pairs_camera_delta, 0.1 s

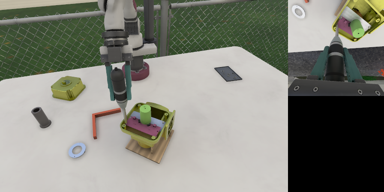R -66 0 465, 5 96 27, 100 -4 -3, 36. Camera 561, -4 -76 -65

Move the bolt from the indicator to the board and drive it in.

position x=+0 y=+2 z=+2 rotation rx=+0.0 ry=+0.0 rz=-0.1 grip=-36
